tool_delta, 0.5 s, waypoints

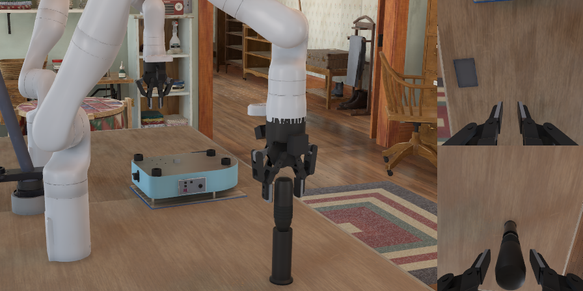R 128 374 1180, 0 100 1, 89 0 46, 62. L -212 363 2126, 0 100 0, -94 0 -34, 24. Camera 565, 0 24 97, 100 -1 0

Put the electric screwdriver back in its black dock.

R500500452500499500500 L500500500500501500499
